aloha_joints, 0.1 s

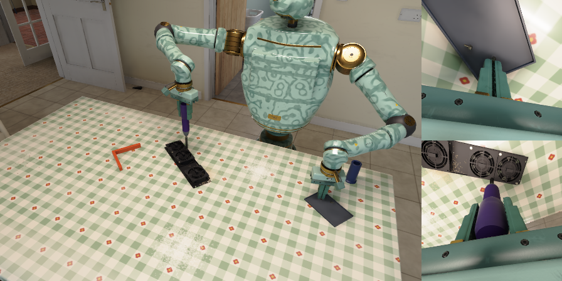R joints 121 70 -119 123 121 -96 92, 401 -325 207, 1 0 -100, -21 -98 0, 37. L joints 44 51 -59 106 88 -103 -86, 422 270 15, 0 -1 -100, 25 -97 1, 3. Torso joints 309. Base. Camera 1306 205 821, -74 -34 -58, -42 91 1
[0.774, 0.883, -1.023, 1.854, 1.543, -1.795, -1.496, 0.02, 2.109, 1.223, -2.069, 2.149, 2.112, -1.670, 1.607, 0.34, 0.309, 0.000, 0.000, 0.000]

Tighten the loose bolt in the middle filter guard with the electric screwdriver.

[0.774, 0.883, -1.023, 1.852, 1.542, -1.794, -1.497, 0.05, 2.103, 1.224, -2.068, 2.143, 2.111, -1.663, 1.598, 0.25, 0.309, 0.000, 0.000, 0.000]
